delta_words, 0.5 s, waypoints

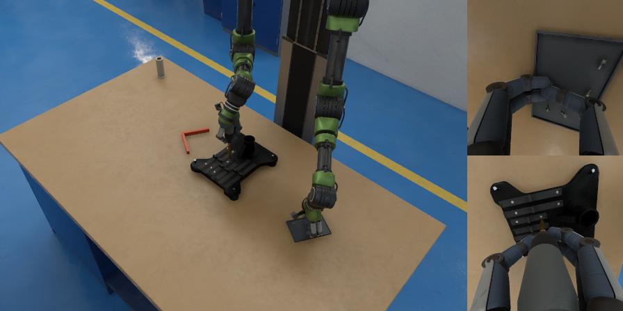R 2 1146 1234, 3 100 7, 75 -7 65, 19, tips 0 -23 144, 12 13 146, -12 13 146. L 312 1325 900, 7 97 -25, -28 26 93, 0, tips 0 3 127, 12 -3 130, -12 -2 130. Base. Camera 1330, 1 71 70, 100 -2 0

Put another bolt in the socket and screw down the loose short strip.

R up 1 close 15t500523490i500483492m500479490 L up 17 near 1t500496498i500503498m500503498 B500500500
